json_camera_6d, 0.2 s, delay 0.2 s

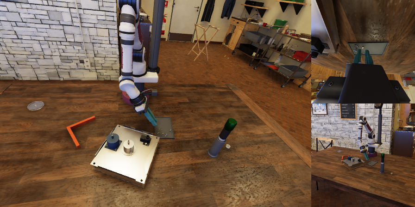R -6 92 712, 46 72 52, 9 -62 78, 12. Camera 1329, 11 -77 -62
{"arm": {"position": [-0.006, 0.092, 0.712], "rotation": [-0.882, 0.313, 0.353, 0.093, -0.618, 0.781], "gripper": 0.012}}

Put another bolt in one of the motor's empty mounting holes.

{"arm": {"position": [0.010, 0.105, 0.720], "rotation": [-0.879, 0.296, 0.374, 0.126, -0.613, 0.780], "gripper": 0.015}}
